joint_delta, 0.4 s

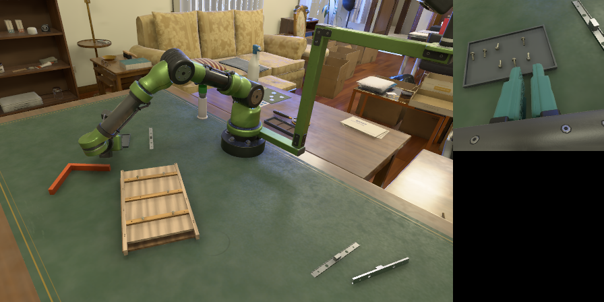R joints 0 60 -17 77 -68 93 -74, 397 -250 804, -51 -70 -50, -81 58 0, 13. Camera 721 629 1331, -60 -60 -53, -73 69 5

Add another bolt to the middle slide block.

R515502496502504493503500
